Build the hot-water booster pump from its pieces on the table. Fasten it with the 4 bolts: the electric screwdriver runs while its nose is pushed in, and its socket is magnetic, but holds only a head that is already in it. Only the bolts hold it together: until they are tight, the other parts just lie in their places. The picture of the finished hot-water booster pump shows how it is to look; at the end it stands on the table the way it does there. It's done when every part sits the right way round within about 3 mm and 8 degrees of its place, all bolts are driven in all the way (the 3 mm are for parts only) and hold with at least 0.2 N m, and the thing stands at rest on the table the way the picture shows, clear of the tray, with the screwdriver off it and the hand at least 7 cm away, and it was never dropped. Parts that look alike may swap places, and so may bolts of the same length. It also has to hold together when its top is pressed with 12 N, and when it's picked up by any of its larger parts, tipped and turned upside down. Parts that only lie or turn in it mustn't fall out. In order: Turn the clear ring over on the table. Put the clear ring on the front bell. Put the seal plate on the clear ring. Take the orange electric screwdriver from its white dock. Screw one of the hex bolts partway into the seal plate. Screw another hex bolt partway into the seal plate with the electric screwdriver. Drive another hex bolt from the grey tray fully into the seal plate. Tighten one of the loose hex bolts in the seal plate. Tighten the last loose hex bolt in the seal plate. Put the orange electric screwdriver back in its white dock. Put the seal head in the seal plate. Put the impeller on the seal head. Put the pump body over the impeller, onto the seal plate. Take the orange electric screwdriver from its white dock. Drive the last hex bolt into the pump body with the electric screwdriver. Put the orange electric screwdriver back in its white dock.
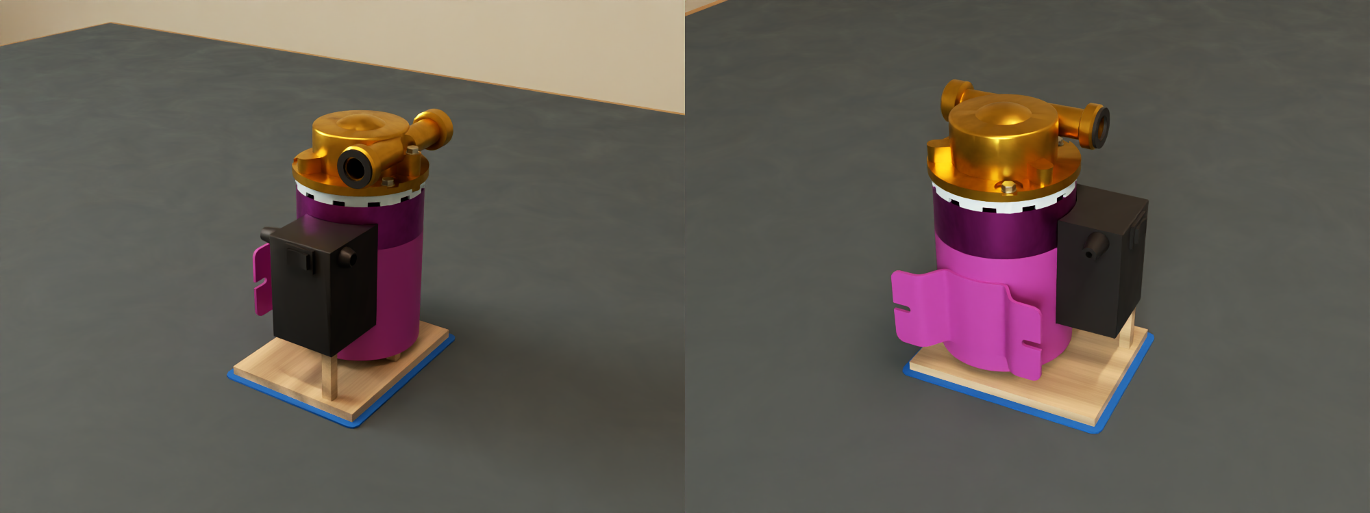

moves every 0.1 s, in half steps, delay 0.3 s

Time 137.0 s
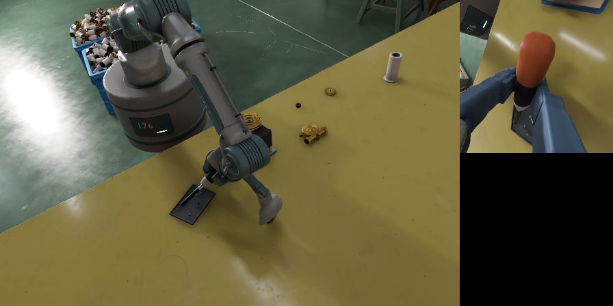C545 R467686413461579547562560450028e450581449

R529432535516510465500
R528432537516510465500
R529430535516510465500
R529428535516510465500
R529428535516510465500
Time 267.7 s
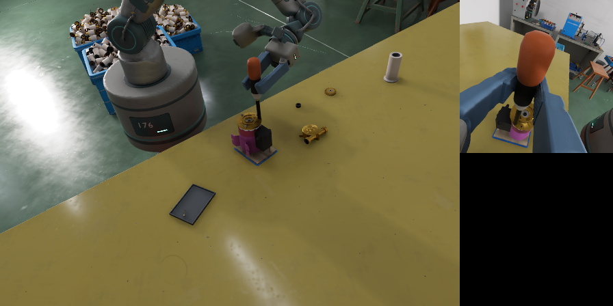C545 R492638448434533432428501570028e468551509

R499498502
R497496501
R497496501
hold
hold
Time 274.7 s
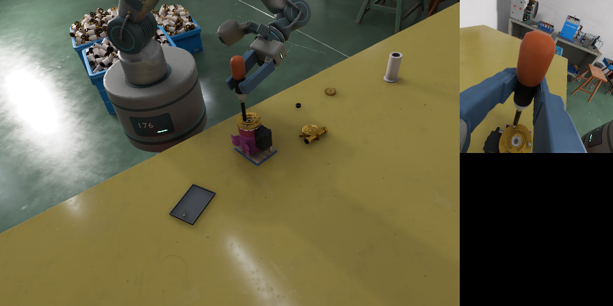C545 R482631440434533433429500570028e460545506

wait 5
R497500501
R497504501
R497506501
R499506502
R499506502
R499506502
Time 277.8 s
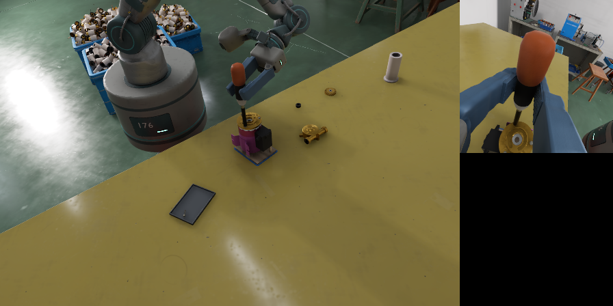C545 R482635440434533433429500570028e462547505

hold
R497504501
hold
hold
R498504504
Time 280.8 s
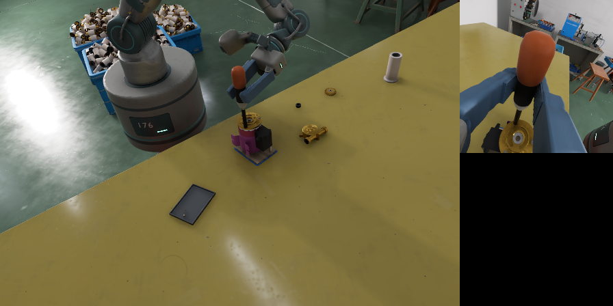C545 R482638440434533433429501570028e463548505

R496506503
hold
R497504501
hold
R496504503
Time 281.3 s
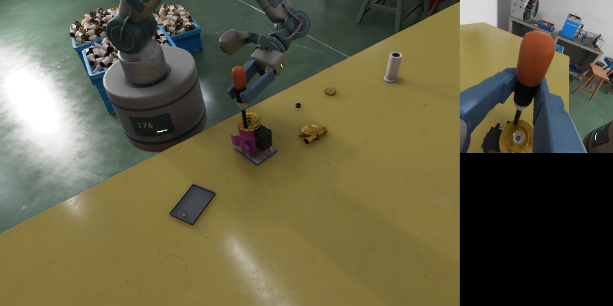C545 R482638440434532432429500570028e464548505

hold
hold
R497506501
hold
hold
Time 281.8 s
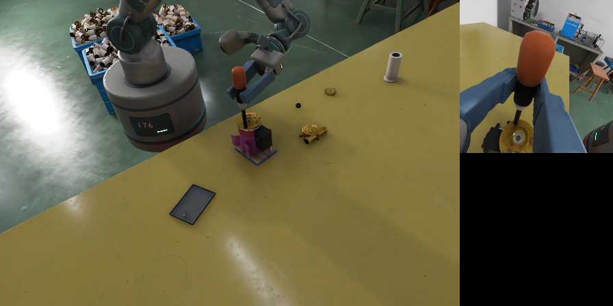C545 R482638440434532433429500570028e464548505

hold
hold
hold
hold
R496504503
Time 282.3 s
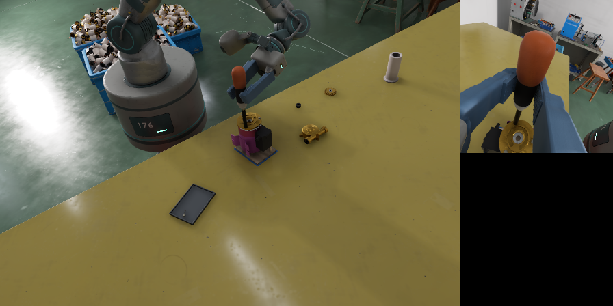C545 R482638440434533433429500570028e464548505

R496502503
R496498503
R496496503
hold
hold
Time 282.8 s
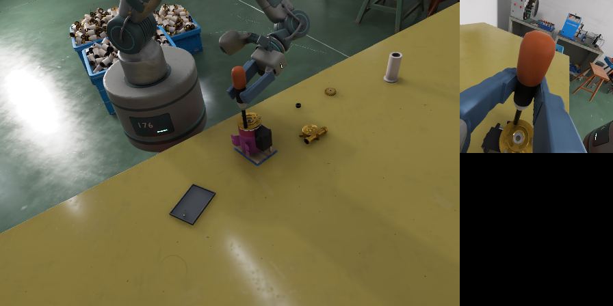C545 R482638440434532433429501570028e463548505

R499500502
hold
hold
R496500503
R496502503
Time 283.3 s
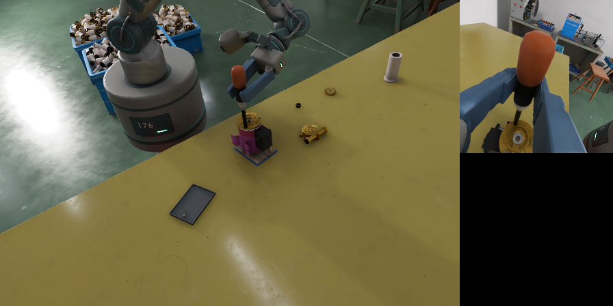C545 R482637440434533433429500570028e463548505

R496504503
hold
R496504503
R496504503
hold
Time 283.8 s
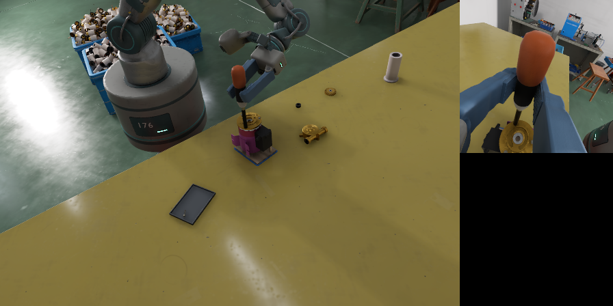C545 R482637440434533433429501570028e463548505

R496504503
R496504503
R496506503
hold
hold
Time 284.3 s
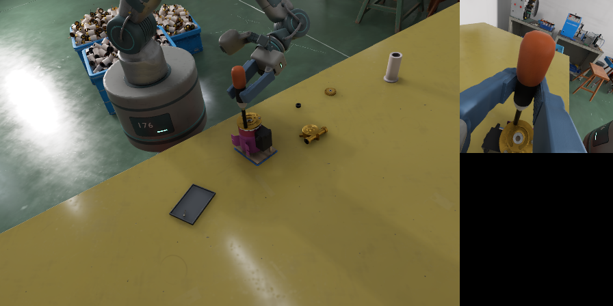C545 R482637440434533433429501570028e463548505

hold
hold
hold
hold
hold
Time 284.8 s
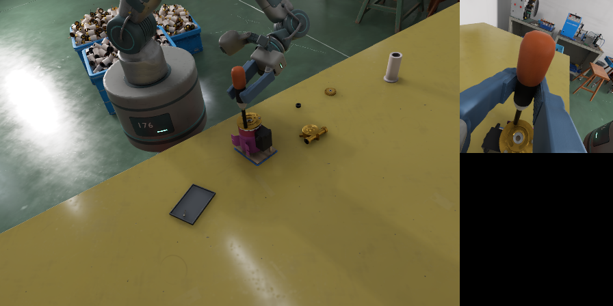C545 R482638440434533433429501570028e463548505

hold
hold
hold
hold
R498496504
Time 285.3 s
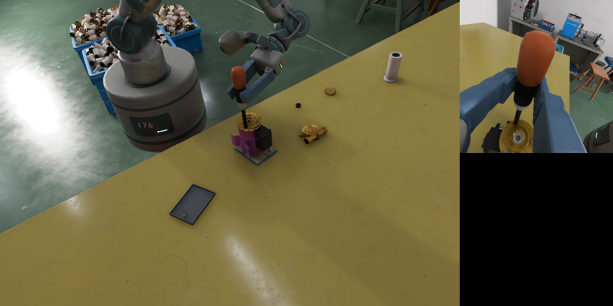C545 R482638440434533433429501570028e463548505

R498484504
R496474503
R497464505
R492456525
R489458548
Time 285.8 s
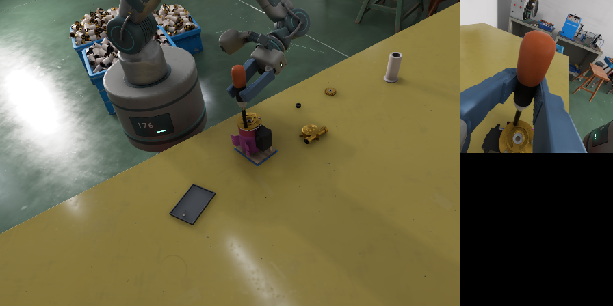C545 R482637440434532433429501570028e463547505

R487468561
R488484559
R492504538
R494520515
R498518504
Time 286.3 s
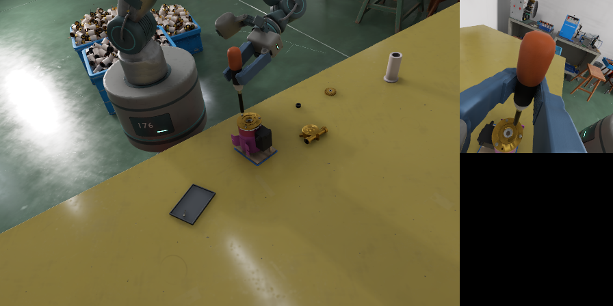C545 R480628448434533432428500570028e457541511

R499504502500500500500
hold
R496496503
hold
hold
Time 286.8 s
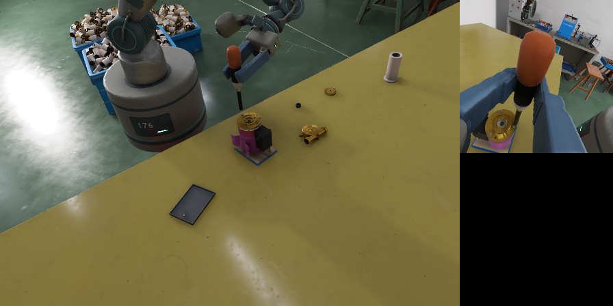C545 R480631453433533433429500570028e458542513

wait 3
R499500502
R499504502
R497506501
R497506501
R497506501
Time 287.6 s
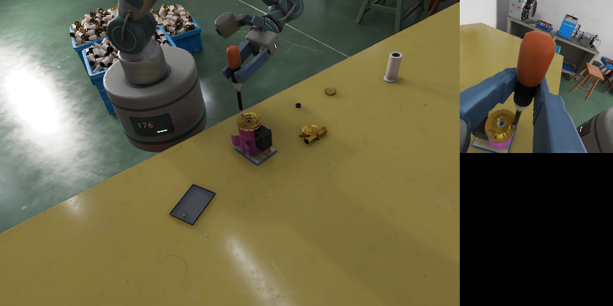C545 R480631453434533433429500570028e458542513

R499506502
R497506501
R497506501
R497504501
R498502504
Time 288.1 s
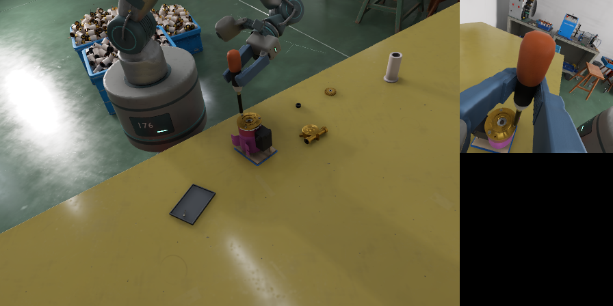C545 R480634453434533433429500570028e459543512

R498500504
R498500504
hold
R499496502
hold
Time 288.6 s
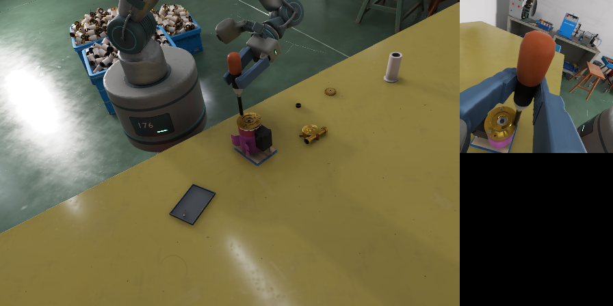C545 R479635453434533433429500570028e460544512

hold
R496496503
hold
hold
hold
R499498502
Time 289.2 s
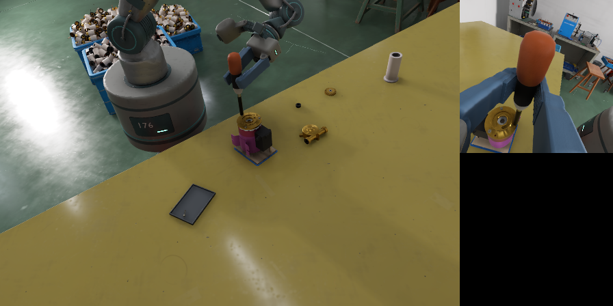C545 R480635453434533433429500570028e460544512

R499502502
R498504504
R498506504
hold
R497502501
R497502501
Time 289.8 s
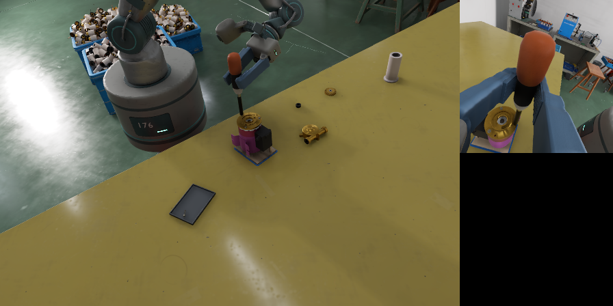C545 R480635453434532433429500570028e461544512

R497502501
R497504501
hold
hold
hold
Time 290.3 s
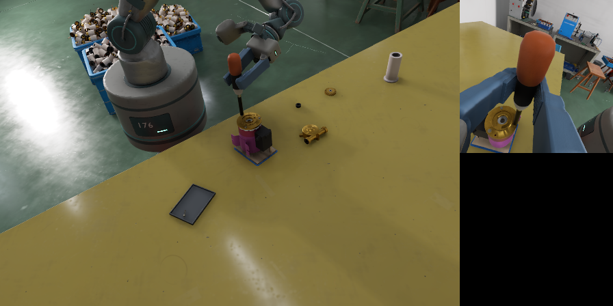C545 R480636453434533433429500570028e461544512

R496504503
hold
hold
hold
hold
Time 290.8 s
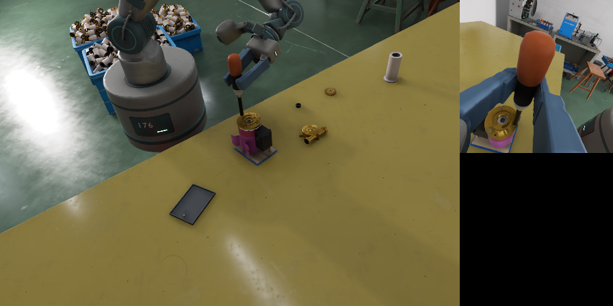C545 R480636453434533433429501570028e461545512

R497504501
hold
hold
hold
hold
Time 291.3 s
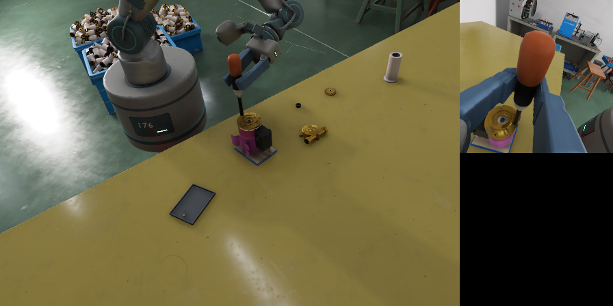C545 R480637453434533433429501570028e461545512

R497504501
hold
hold
hold
R496504503
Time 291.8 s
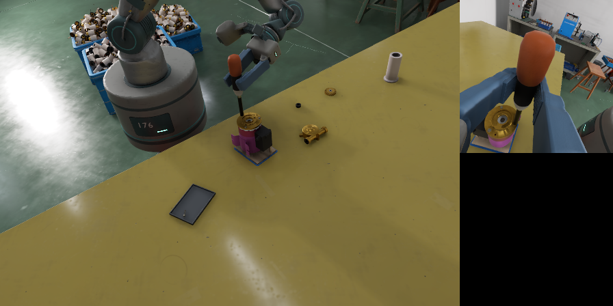C545 R480637453434533433429500570028e461545512

hold
hold
R497504501
hold
hold
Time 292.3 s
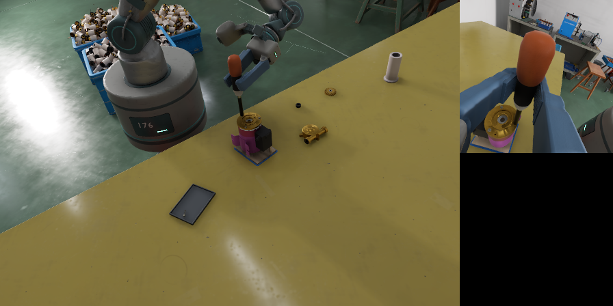C545 R480637453434533432429501570028e462545512

hold
hold
R496504503
hold
hold
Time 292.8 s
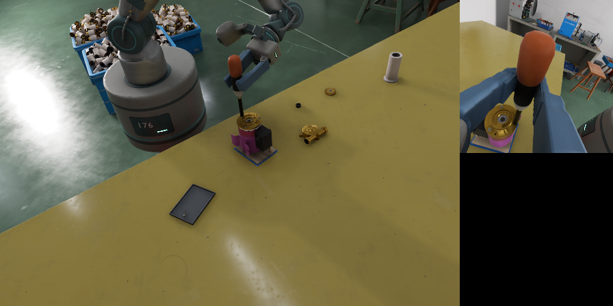C545 R480637453434533432428500570028e462545512

hold
R497504501
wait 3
R496504503
hold
hold
R497504501
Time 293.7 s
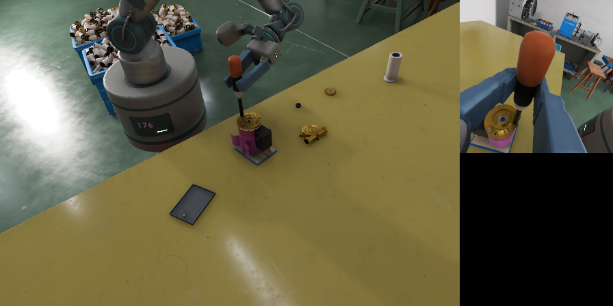C545 R480638453434533433429500570028e462545512

hold
hold
hold
hold
R497500501
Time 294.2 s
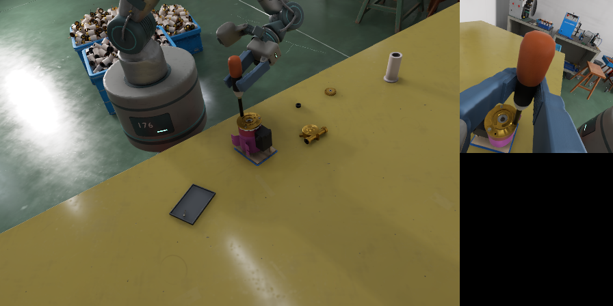C545 R480638453434533433429501570028e462545512

R497498501
R497496501
R496496503
hold
hold
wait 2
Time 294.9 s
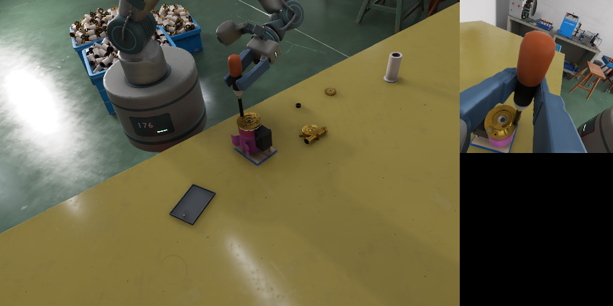C545 R480637453434533433429500570028e462545512

hold
R497500501
R497502501
hold
R499504502
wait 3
R496504503
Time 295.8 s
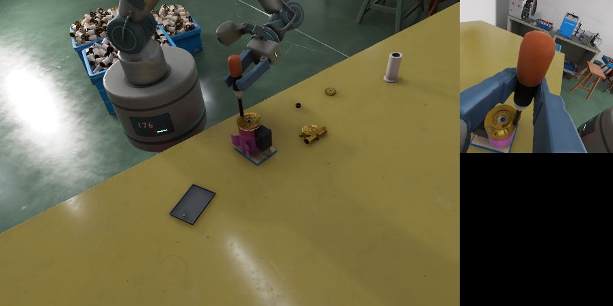C545 R480637453434533433429500570028e462545512

hold
hold
R497504501
hold
hold
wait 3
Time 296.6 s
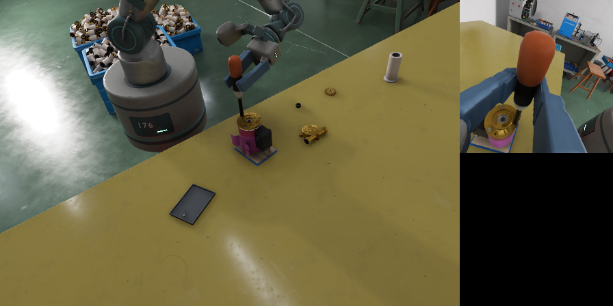C545 R480638453434533433429500570028e462545512

hold
hold
hold
hold
hold
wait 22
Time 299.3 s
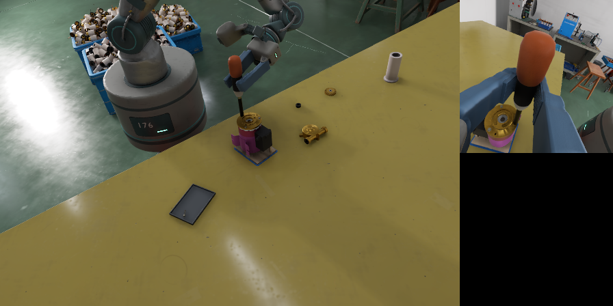C545 R480638453434533433429500570028e462545512

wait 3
R497496501
R497484501
R497476501
R498466504
R498464504
R498468504
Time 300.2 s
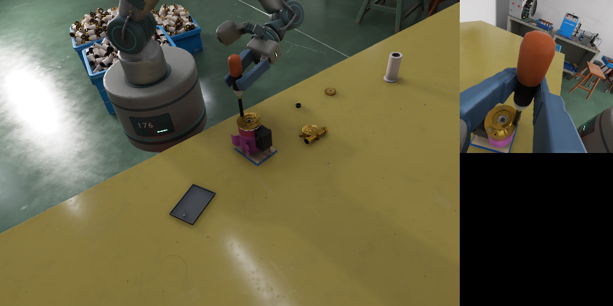C545 R480637453434533433429500570028e461545512

R499480502
hold
hold
hold
R496496503
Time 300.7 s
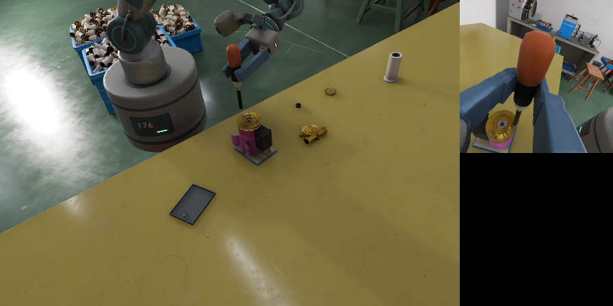C545 R480630453434533433429500570028e457542513

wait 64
R499498502
R499502502
R497506501
R496508503
R496506503
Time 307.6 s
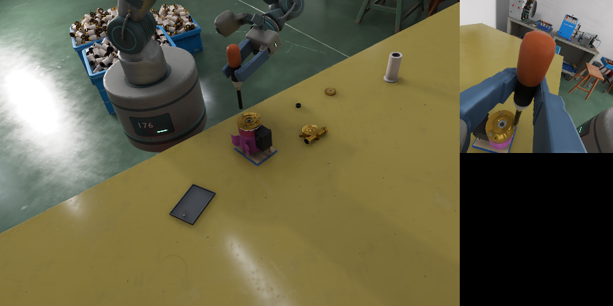C545 R480630453434533433429500570028e457542513

R499506502
R499506502
R497508501
R496506503
R496506503
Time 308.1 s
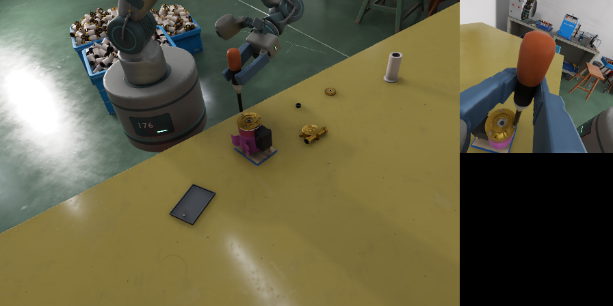C545 R480633453434533433429500570028e459543512

R498506504
R499506502
R499504502
R497502501
R496500503
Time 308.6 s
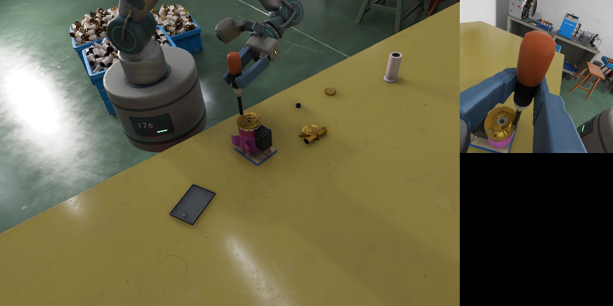C545 R479635453434533433429500570028e460544512

R496500503
R496500503
R499496502500500500500
hold
hold
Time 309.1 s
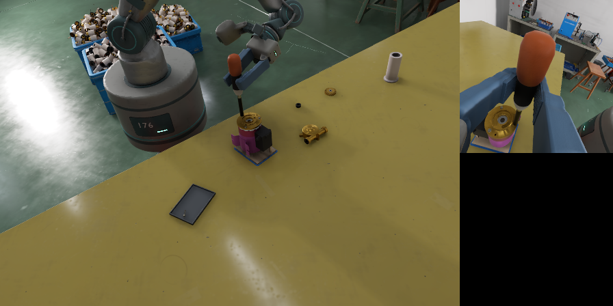C545 R480637453434533433429500570028e461544512

hold
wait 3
R496498503500500500500
R495502502
R495506502
R495508502
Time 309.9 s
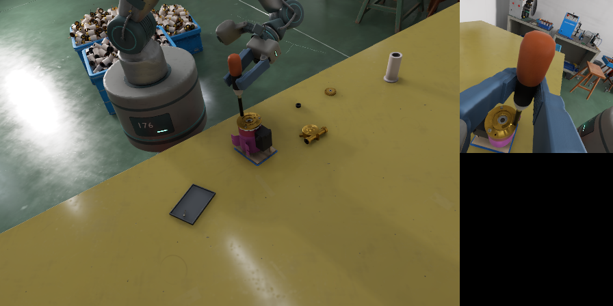C545 R480636453434533433429500570028e461544512

R496510503
hold
hold
R495506502
hold
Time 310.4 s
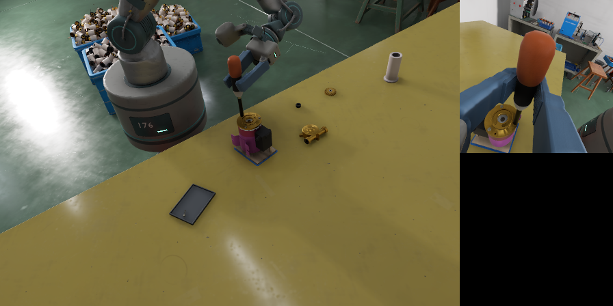C545 R479638453435533432428501569028e461545512

hold
R497508501
hold
hold
hold
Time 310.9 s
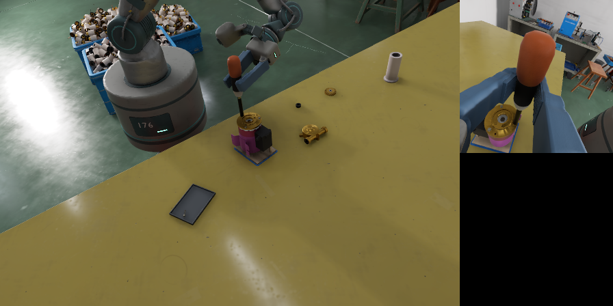C545 R479638453434533432429501570028e462545512

hold
hold
hold
hold
hold
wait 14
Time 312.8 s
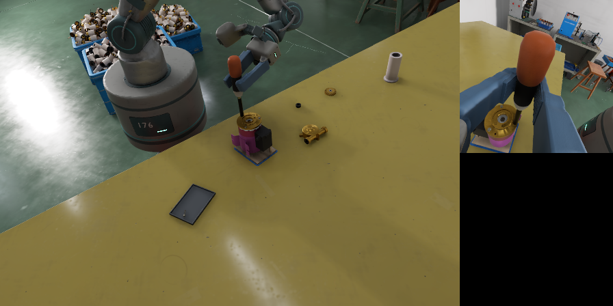C545 R479638453434533432429501570028e462545512

hold
R496500500
R496490500
R495476502
R495468502
R496462503
R498466504
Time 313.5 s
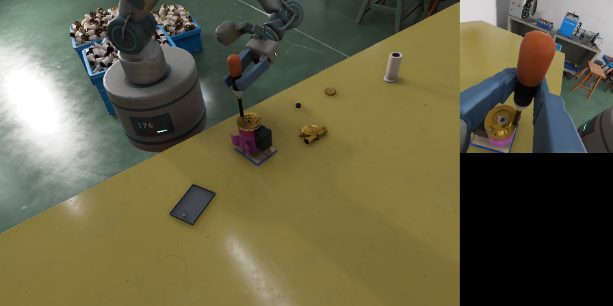C545 R479637453434533433429501570028e461545512

R499478502
hold
hold
hold
hold
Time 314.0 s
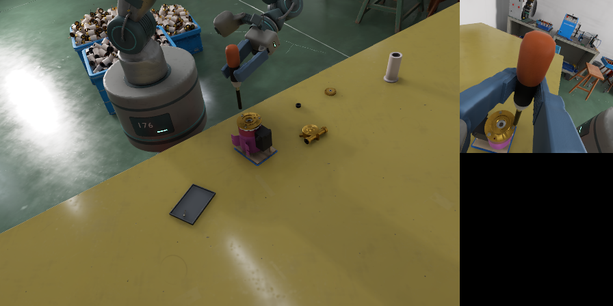C545 R479630453434533433429500570028e457541513

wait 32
R504494502
R521484495
R539478489
R556480484
R557490485
R534510491
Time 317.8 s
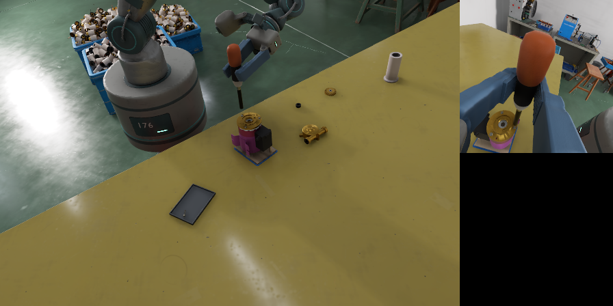C545 R481629452434533433429500570028e458542513

R508520497
R497514501498498499500
hold
hold
hold
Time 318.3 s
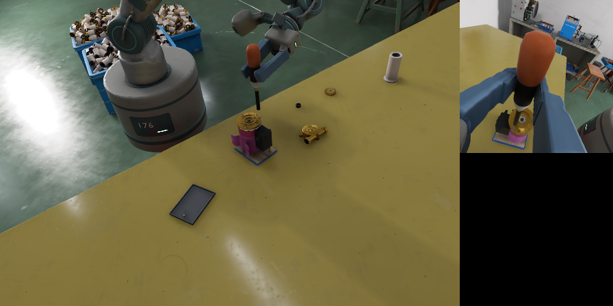C545 R492629449433533433429500570028e464547511

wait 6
R496500503
R496504503
R497508501
R499508502
R499508502
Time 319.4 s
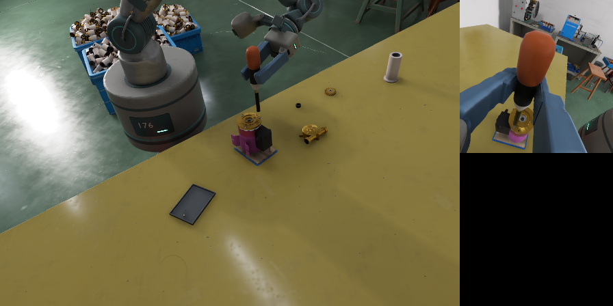C545 R492631449434533432429500570028e465548511

R497506501
R497506501
R497506501
R498508504
R498508504
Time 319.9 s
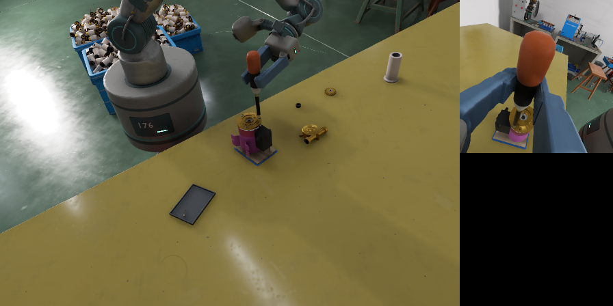C545 R492633448434533432429500570028e466549510

R499504502
R497502501
hold
R498500504
R499496502
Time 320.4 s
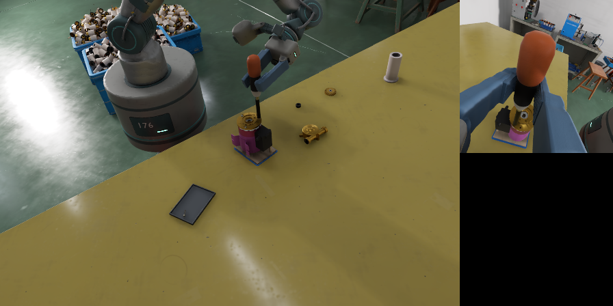C545 R492636448434533432429500570028e467550510

R499496502
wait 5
R499502502
R499506502
R499510502
hold
